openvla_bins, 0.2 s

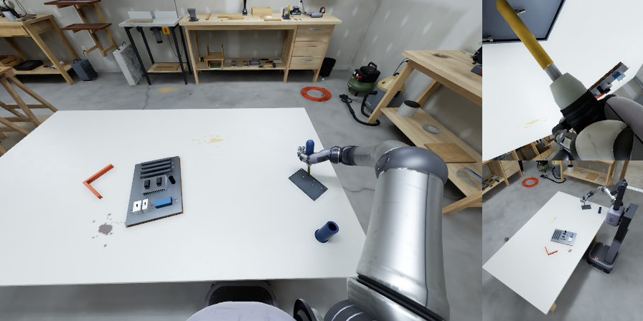R 266 -45 710, -39 -54 74, -80 61 2, 0, tips 14 54 98, 17 61 105, 4 32 101, -11 49 102. Base. Head 0 50. Camera 1410, 0 -65 -76

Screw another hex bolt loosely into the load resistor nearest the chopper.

121 137 124 124 126 100 0 128 128 128 128 128 128 128 128 128 128 128 128 128 128 128 128 128
